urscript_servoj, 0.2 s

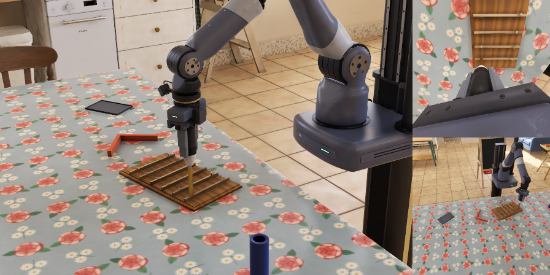R joints -3 43 81 0 57 59, 547 23 149, 0 -1 -100, -83 -56 0, 36. Torso joints 499. Base. Camera 1099 1287 773, -39 -83 -40, -90 44 -3
servoj([-0.0493, 0.7438, 1.4104, -0.0063, 0.9888, 1.0275])
rq_move(172)
set_torso([0.499])
set_base([0.000, 0.000, 0.0000])

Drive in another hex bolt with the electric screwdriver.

servoj([-0.0475, 0.7639, 1.4259, -0.0037, 0.9516, 1.0247])
rq_move(255)
set_torso([0.498])
